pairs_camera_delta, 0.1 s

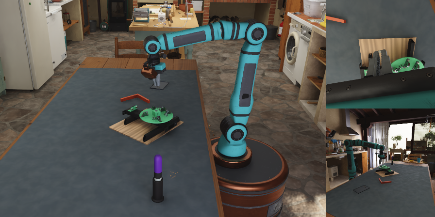R -33 -139 1825, 12 86 49, 89 13 -44, 6. Base. Camera 846, 1 -90 -43

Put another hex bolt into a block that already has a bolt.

position x=-3 y=+36 z=-53 rotation rx=+7.4 ry=-12.9 rz=-9.9 grip=-6
